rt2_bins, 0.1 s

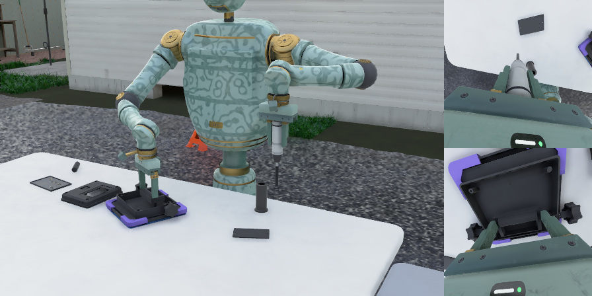R 451 -97 75, 0 0 -100, -47 -88 0, 92. L 350 343 285, 0 0 -100, 0 -100 0, 34. Base. Camera 1796 974 742, -83 -48 -29, -50 87 -1

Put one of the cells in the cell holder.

0 129 128 131 128 128 128 42 128 128 128 128 128 128 255 128 128 128
